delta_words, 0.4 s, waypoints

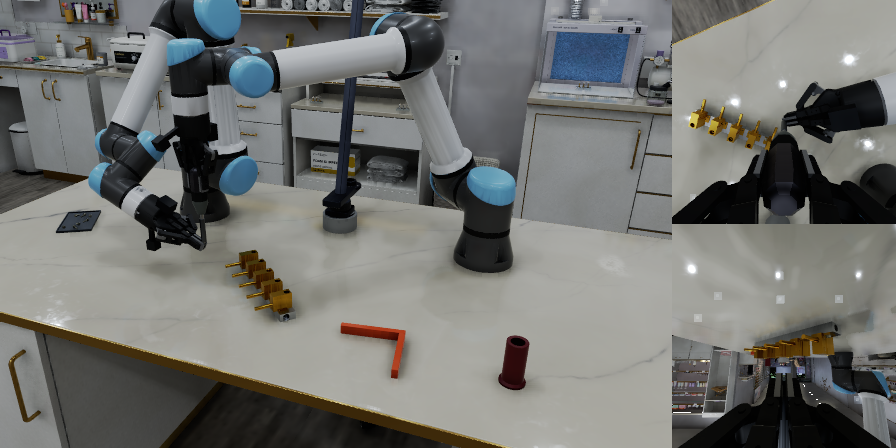R -327 575 1234, 84 44 -33, 36 0 93, 3. L -306 418 1224, 0 100 0, -75 0 66, 34. Camera 674, 0 39 92, 100 -1 0

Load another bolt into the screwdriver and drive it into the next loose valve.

R tipaway 0 open 14 L right 0 close 34
